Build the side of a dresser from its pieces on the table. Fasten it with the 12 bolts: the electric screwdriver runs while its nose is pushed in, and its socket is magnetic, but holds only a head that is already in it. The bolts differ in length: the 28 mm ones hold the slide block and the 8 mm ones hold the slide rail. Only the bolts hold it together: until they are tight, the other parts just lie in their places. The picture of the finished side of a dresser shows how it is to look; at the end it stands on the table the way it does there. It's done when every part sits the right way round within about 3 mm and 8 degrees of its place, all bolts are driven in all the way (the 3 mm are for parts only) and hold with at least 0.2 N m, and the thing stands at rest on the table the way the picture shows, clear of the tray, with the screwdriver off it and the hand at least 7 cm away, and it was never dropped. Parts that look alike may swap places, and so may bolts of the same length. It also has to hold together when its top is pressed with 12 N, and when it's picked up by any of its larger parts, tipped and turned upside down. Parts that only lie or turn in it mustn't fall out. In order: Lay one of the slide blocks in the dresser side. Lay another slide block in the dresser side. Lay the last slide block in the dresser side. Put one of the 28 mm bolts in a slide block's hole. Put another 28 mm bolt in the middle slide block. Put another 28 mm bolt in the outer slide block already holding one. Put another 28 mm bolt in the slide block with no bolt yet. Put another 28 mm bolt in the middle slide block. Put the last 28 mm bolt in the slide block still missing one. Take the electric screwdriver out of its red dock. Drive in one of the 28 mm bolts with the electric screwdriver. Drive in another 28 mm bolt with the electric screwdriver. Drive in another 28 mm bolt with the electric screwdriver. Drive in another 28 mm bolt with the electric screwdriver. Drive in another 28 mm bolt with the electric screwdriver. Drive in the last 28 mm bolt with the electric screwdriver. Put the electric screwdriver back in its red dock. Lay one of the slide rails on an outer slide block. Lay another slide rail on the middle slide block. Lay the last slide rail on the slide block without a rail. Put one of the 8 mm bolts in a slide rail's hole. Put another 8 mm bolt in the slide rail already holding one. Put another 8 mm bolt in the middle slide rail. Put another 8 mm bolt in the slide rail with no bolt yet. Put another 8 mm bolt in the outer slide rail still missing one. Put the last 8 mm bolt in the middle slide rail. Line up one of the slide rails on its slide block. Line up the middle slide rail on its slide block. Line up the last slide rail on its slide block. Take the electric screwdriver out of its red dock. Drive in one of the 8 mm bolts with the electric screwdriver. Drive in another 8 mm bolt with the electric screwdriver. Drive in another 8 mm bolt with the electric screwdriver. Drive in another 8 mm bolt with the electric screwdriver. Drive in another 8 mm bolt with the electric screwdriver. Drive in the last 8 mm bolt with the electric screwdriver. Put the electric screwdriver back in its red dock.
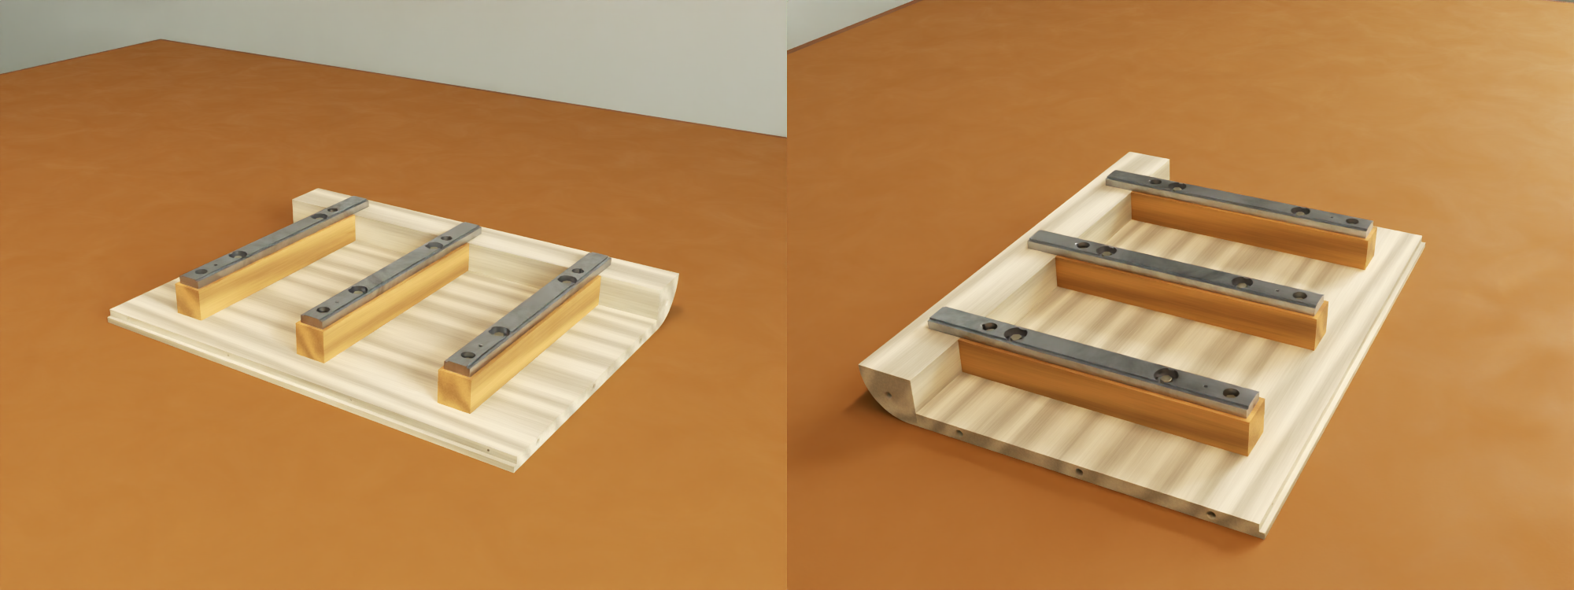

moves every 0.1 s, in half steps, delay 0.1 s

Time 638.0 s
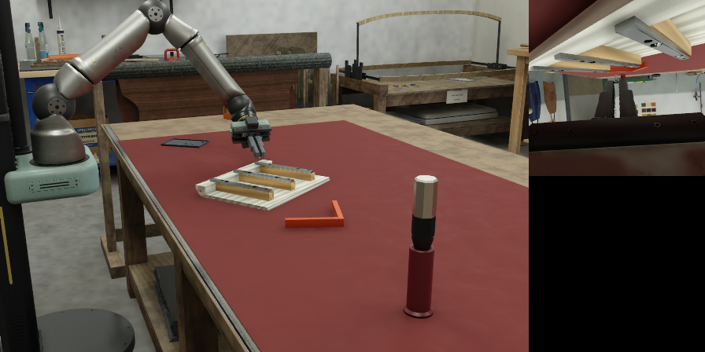C516 R499605663531542415594501535006e424511713

R545514417479484491500
R537518433483488493500
R527520453489490495500
R517518471493494496500
R508514488
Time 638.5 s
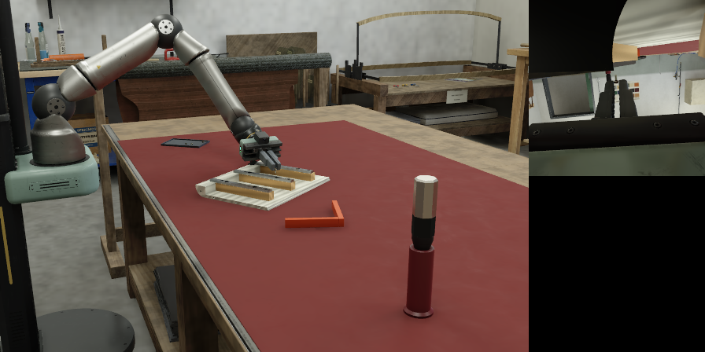C516 R508609646542528414590502544006e431522713

R502508497
hold
hold
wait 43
R500502500
R500504500
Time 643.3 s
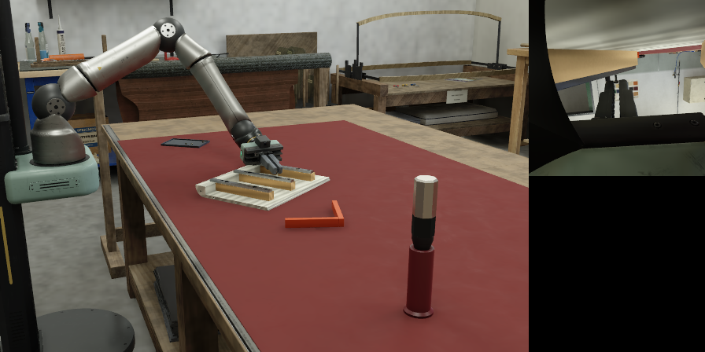C516 R508610645542528414590502545006e432523713

R500506500
R500508500
R500506500
R498504499
hold
